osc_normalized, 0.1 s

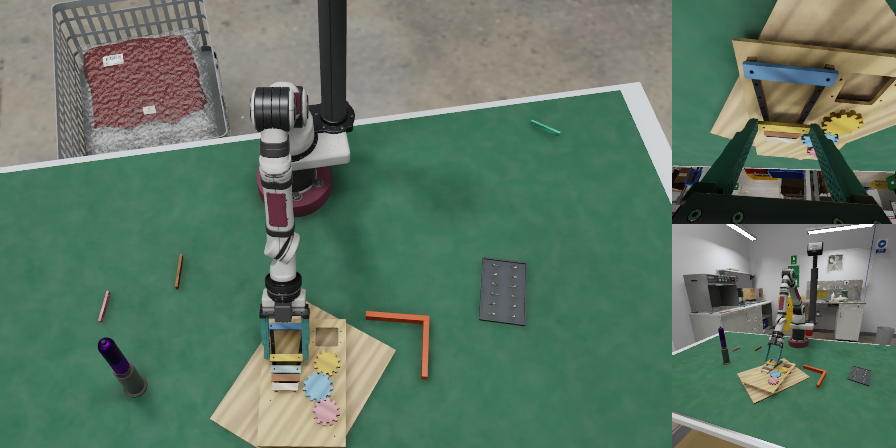R 422 -71 56, 54 -9 -84, 17 99 0, 64. Camera 978 -49 1504, -50 7 -87, 16 99 -1

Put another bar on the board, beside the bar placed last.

[0.000, 0.000, 0.000, 0.000, 0.000, 0.000, -0.40]
